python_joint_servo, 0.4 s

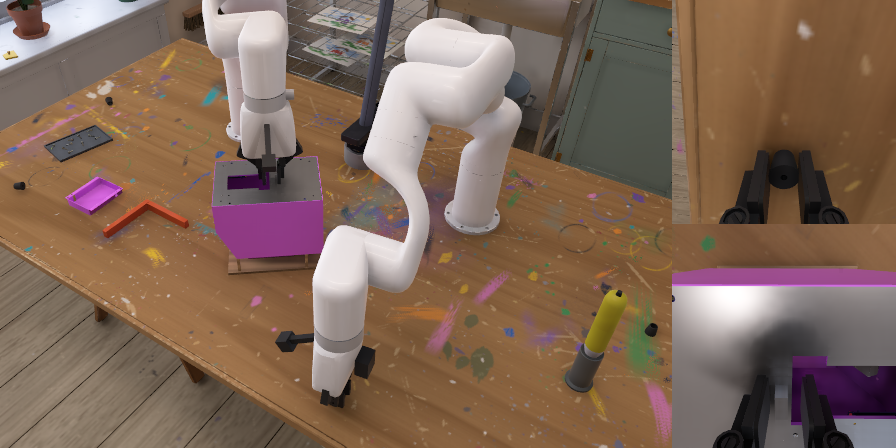R joints 40 2 7 118 0 59 8, 390 17 210, 1 1 -100, 63 -78 -1, 23. L joints 12 35 -14 102 11 44 -88, 637 336 38, 0 0 -100, -99 -17 0, 19. Camera 1132 648 928, -63 -41 -66, -55 84 1
right.servo_j([0.695, 0.035, 0.117, 2.056, -0.004, 1.032, 0.131])
right.gripper.move(0.023)
left.servo_j([0.202, 0.617, -0.240, 1.777, 0.194, 0.768, -1.532])
left.gripper.move(0.019)

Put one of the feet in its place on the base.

right.servo_j([0.696, 0.020, 0.120, 2.046, -0.003, 1.062, 0.134])
left.servo_j([0.204, 0.601, -0.243, 1.777, 0.189, 0.785, -1.529])
left.gripper.move(0.000)
